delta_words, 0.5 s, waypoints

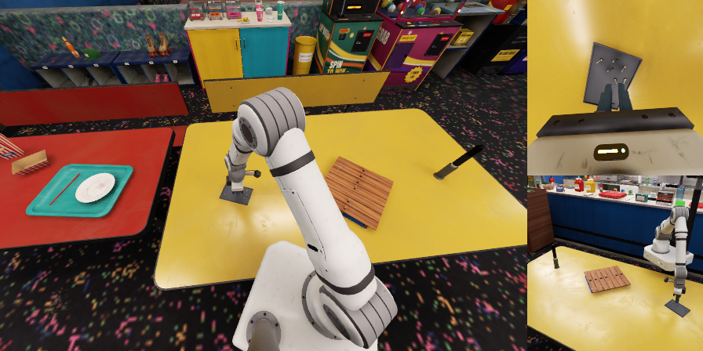R -124 733 422, -9 100 -1, 13 0 -99, 11. Base. Head 22 55. Camera 785, 0 82 57, 100 0 0

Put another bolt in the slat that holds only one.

R right 4 down 38 ccw 2 B500500500 E500500
